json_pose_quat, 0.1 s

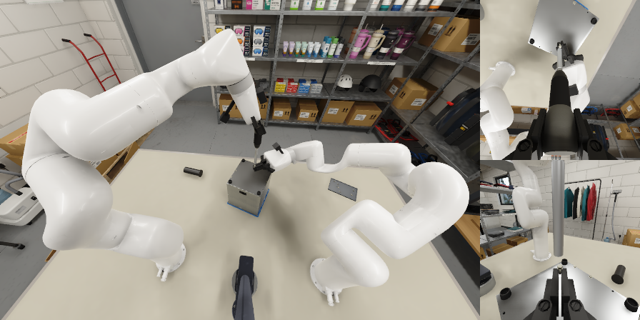R 407 -23 1011, -50 87 -4, 87 50 0, 2. L 396 -5 1241, 6 -42 -91, 99 14 0, 34. Camera -81 9 1568, 68 8 -73, 11 -99 0
{"right": {"position": [0.407, -0.023, 1.011], "rotation": [0.601, -0.361, -0.623, -0.347], "gripper": 0.002}, "left": {"position": [0.396, -0.005, 1.241], "rotation": [0.164, 0.640, 0.737, -0.142], "gripper": 0.034}}

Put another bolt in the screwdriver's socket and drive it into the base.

{"right": {"gripper": 0.003}, "left": {"position": [0.394, -0.004, 1.236], "gripper": 0.020}}
